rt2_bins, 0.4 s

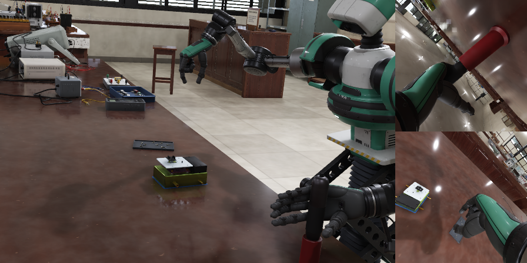R 517 -295 278, -1 0 -100, 100 0 -1, 19, tips 15 23 124, 15 71 125, 7 44 74, -10 41 66, -21 39 59. L 578 498 140, 93 35 -11, -33 93 17, 96, tips 15 12 123, 21 -106 124, 4 -106 125, -13 -107 122, -28 -104 102. Base. Camera 1098 1225 540, -36 -89 -26, -93 36 8

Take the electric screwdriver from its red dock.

0 128 128 128 128 128 128 203 128 128 128 128 128 128 128 128 128 128 128 128 128 128 128 128 128 128 128 128 128 255 140 82 123 127 182 98 129 178 100 129 174 112 130 161 129 128 128 128
